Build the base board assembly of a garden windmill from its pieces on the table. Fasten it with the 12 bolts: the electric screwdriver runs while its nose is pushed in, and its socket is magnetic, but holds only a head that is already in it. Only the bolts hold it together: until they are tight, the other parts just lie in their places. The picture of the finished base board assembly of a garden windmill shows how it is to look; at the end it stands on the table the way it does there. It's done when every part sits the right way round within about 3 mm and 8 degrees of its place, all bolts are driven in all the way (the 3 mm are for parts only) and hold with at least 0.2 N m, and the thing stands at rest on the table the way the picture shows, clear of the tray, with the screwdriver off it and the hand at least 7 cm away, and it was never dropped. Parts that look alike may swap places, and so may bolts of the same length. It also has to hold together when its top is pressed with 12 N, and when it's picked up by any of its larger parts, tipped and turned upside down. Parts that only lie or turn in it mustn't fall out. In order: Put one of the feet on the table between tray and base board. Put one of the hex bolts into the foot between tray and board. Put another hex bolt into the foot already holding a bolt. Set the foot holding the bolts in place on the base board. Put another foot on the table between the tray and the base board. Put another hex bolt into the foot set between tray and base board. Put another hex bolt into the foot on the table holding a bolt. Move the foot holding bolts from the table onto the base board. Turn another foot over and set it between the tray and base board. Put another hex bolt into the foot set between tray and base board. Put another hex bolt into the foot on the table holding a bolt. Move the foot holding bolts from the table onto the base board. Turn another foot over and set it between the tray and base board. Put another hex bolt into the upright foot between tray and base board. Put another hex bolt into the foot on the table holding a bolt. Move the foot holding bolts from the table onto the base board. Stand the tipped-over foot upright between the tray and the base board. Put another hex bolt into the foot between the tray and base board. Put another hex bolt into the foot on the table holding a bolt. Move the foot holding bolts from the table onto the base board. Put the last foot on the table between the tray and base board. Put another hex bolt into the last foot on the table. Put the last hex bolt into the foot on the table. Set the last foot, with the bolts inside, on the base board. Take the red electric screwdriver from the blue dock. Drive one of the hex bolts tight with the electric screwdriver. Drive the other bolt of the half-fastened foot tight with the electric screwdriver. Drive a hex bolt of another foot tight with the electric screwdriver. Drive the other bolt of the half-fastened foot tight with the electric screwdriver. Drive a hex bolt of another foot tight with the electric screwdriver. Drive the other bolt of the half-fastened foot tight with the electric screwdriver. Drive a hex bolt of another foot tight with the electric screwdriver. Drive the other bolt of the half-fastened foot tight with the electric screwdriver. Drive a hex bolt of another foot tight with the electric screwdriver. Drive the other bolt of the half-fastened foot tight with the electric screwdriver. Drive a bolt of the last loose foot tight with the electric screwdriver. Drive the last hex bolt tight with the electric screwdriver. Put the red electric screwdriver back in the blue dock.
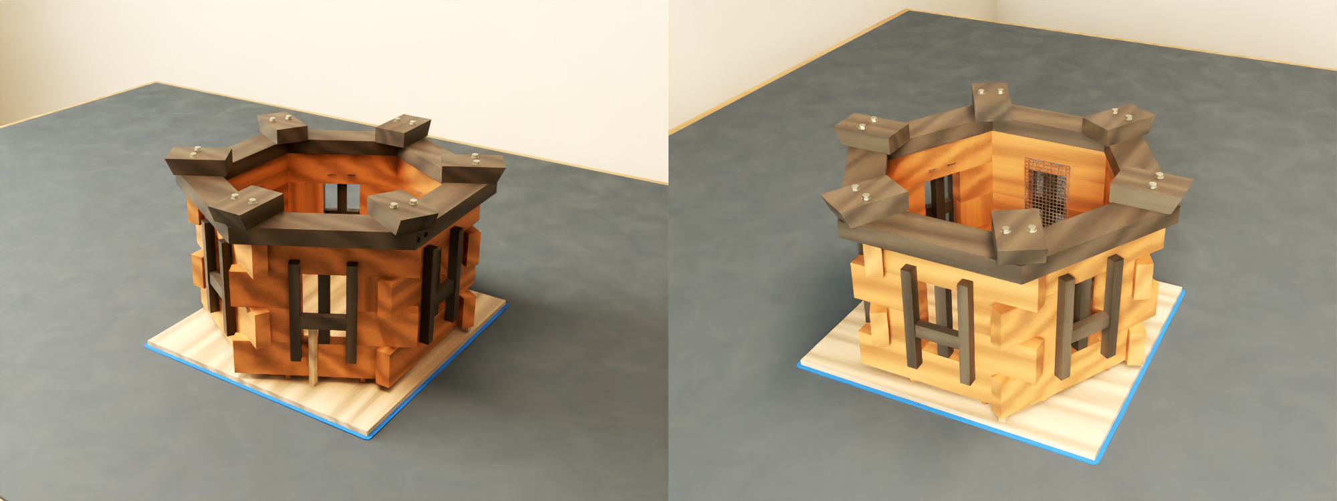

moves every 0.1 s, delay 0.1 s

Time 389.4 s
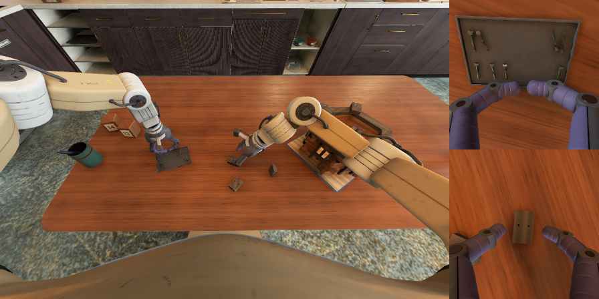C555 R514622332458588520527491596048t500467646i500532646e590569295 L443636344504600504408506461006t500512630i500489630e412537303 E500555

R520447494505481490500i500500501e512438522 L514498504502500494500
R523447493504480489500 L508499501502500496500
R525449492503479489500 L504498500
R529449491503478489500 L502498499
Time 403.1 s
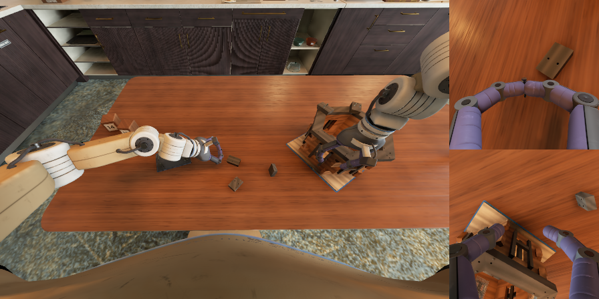C555 R586601307499600499407499536048t500467646i500532647e625512277 L499629340559568543535527410000t500507629i500494630e405574289 E500555

L519498497496490487500
L519498498496490486500
L519499498495491486500e510515492
L516500498495491486500
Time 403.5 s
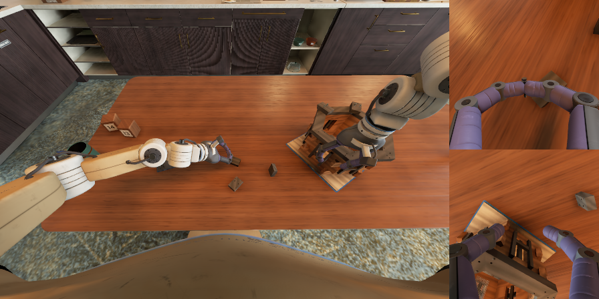C555 R586601307499600499407499536048t500467646i500532647e625512277 L508629340565559548551513415000t500507629i500494630e408581285 E500555

L514502497496492487500
L512506497497494490500
L509508497498497494500
L504510499
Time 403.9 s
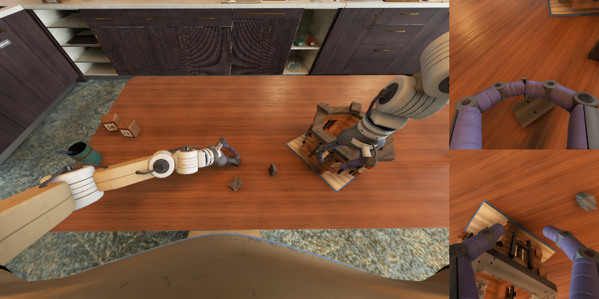C555 R586601307499600499407499536048t500467646i500532647e625512277 L513631339568553550559501419000t500507629i500494630e412587282 E500555

L501510499
L500507499
L499504499
hold
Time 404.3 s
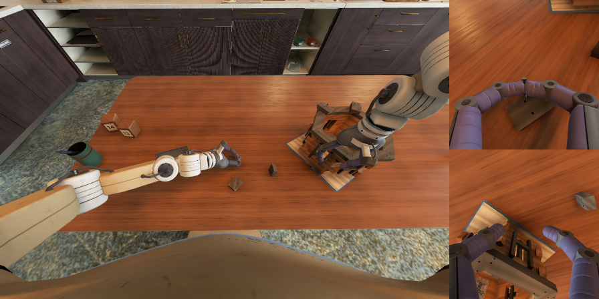C555 R586601307499600499407499536048t500467646i500532647e625512277 L514635339569553550559500419000t500507629i500494630e414588281 E500555

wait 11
Lt500495497
hold
L499500498
L499502498
L498503498
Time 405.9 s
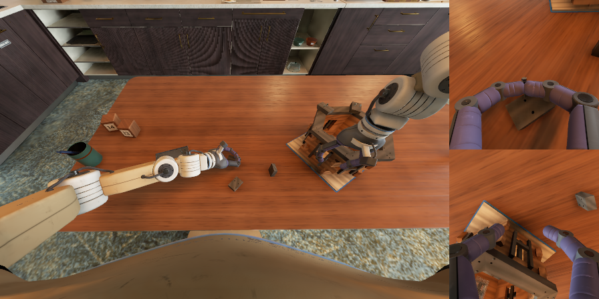C555 R586601307499600499407499536048t500467646i500532647e625512277 L514636339569553550559500419000t500507629i500494630e414589280 E500555

L498502498
L498501499
hold
hold
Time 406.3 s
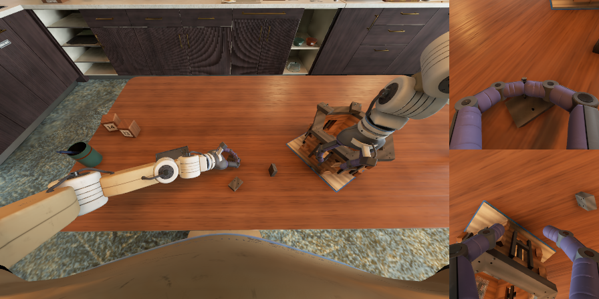C555 R586601307499600499407499536048t500467646i500532647e625512277 L513637339569553550559500419000t500507629i500494630e414589280 E500555

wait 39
L499500498
L499502498501499499500
L498503499502500497500
L498501499503500495500
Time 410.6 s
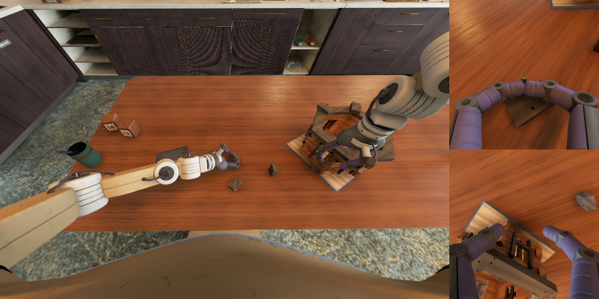C555 R586601307499600499407499536048t500467646i500532647e625512277 L513638339569551551559500419000t500507629i500494630e414590279 E500555

L498500499505500493500
L498500498507500492500e500506491
L498500498508500490500
L498501498508500489500
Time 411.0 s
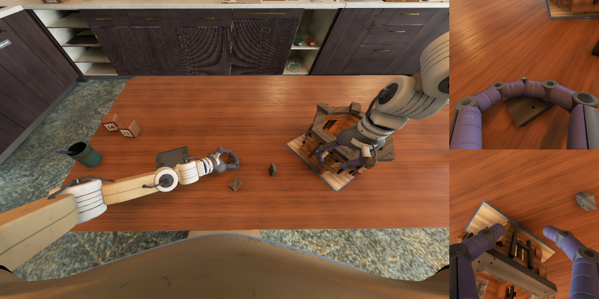C555 R586601307499600499407499536048t500467646i500532647e625513277 L513638339574538555559500419000t500507629i500494630e413593275 E500555

L497502498508500488500
L497503498509500488500t500496497
L498502498507499491500t500499499i500502499
Lt500501500i500499500
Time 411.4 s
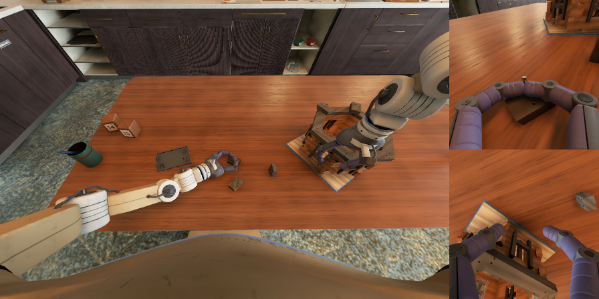C555 R586601307499600499407499536048t500467646i500532647e625513277 L512639338579521558559500419000t500507629i500494630e416597270 E500555

Lt500503500i500496500
Lt500505500i500494500
Lt500508500i500491500
Lt500506501
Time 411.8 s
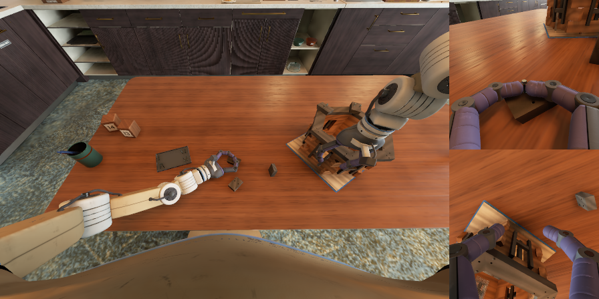C555 R586601307499600499407499536048t500467646i500532647e625513277 L512639338579520558560500420007t500512629i500489630e417598269 E500555

hold
hold
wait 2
L496496497
L492493494
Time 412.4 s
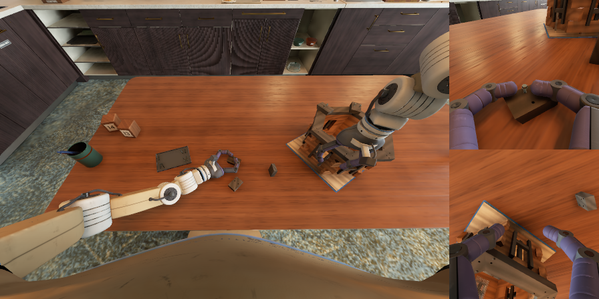C555 R586601307499600499407499535048t500467646i500532647e625513277 L512639338579520558560500420015t500516630i500484630e416597269 E500555

L488485493501501502500
L486476495502501505500i500501501
L481477499504503513500e469480514
L477486502507506522500t500499500i500501500
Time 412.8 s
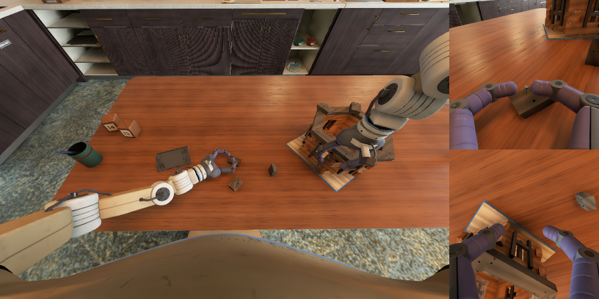C555 R586601307499600499407499535048t500467646i500532647e625513277 L508632336578523558559505419015t500516630i500485631e406593271 E500555

L473492506508508527500
L471494506508510529500i500501500
L471495506508512529500
L472496505507513528500t500499500i500501500e486462524
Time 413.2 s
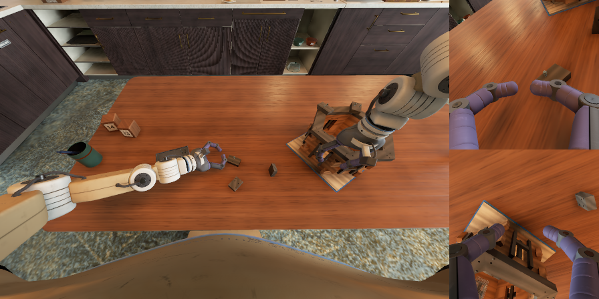C555 R586601307499600499407499535048t500467646i500532647e625512277 L495630339570548552538537415013t500515630i500486631e396580279 E500555

L471496506506515528500
L470498506505516527500i500501500
L470498506504517527500
L471497506503518526500t500499500i500501500
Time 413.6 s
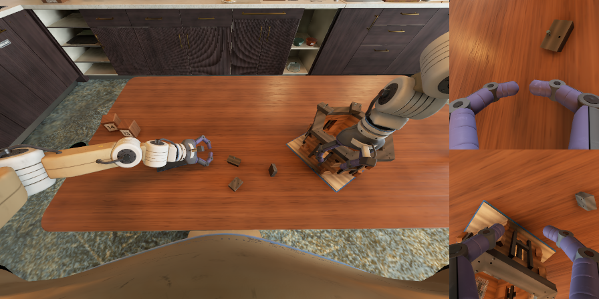C555 R586601307499600499407499536048t500467646i500532647e625513277 L484629341560566545506552415011t500514630i500487631e392566287 E500555

L471496506502520526500
L472497506501521525500i500501500
L472497506499522524500
L473497506498522523500t500499500i500501500e521469520
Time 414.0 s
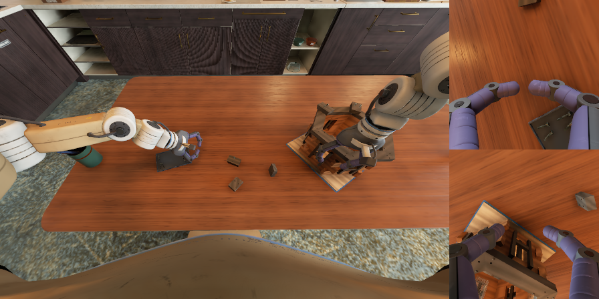C555 R586601307499600499407499536048t500467646i500532647e625512277 L472629343544584533464550421009t500513630i500487631e395553294 E500555

L473497505497523522500
L474497505497524521500i500501500
L474498505495525520500
L474500505494524519500
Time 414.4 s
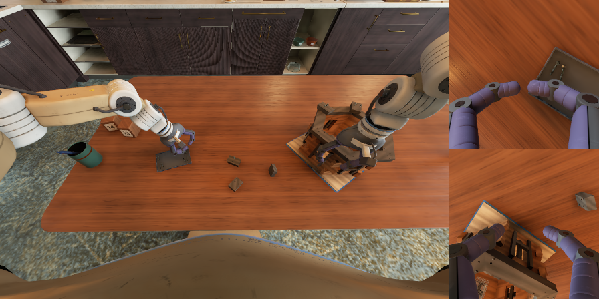C555 R586601307499600499407499536048t500467646i500532647e625512277 L461629345526595518428531439007t500512630i500488631e405543301 E500555

L477505504494522516500
L482512502495517512500
L488515501497510507500
L494514499
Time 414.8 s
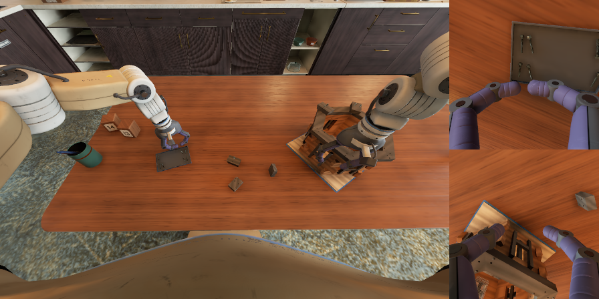C555 R586601307499600499407499536048t500467646i500532647e625512277 L452633347509599505409511461007t500512630i500489631e415541304 E500555

L497509498
hold
hold
hold
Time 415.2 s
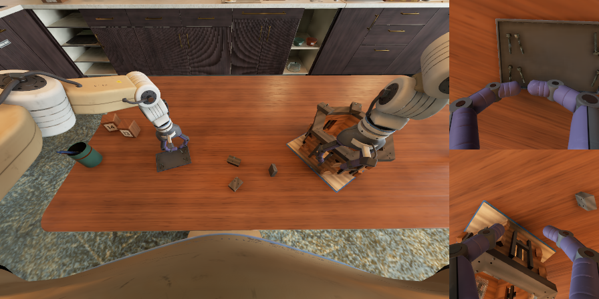C555 R586601307499600499407499535048t500467646i500532647e625512277 L451636347508600505408509462007t500512630i500489631e416543304 E500555

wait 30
L500499499500499500500
L500500499500498500500
L500503499500495500500
L501506499501490499500
L502508499501487499500
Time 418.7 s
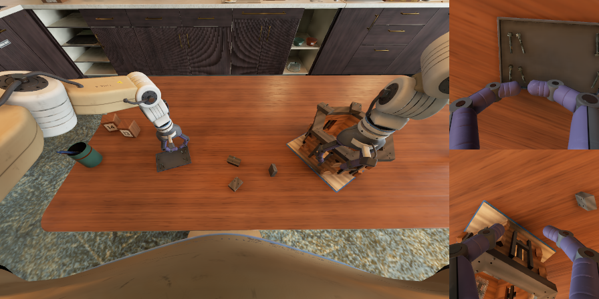C555 R586601307499600499407499536048t500467646i500532647e625512277 L451637347508600506410509457007t500512630i500489631e416544304 E500555

L502508498501486498500
L502507499501488498500
L500507499501492499500
L500506499501495500500
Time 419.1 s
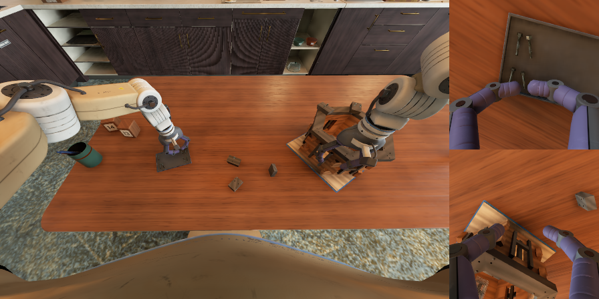C555 R586601307499600499407499535048t500467646i500532647e625512277 L452641347509599508420512442007t500512630i500489631e416548303 E500555

L500506498
L500505498
L499502499
L499500499
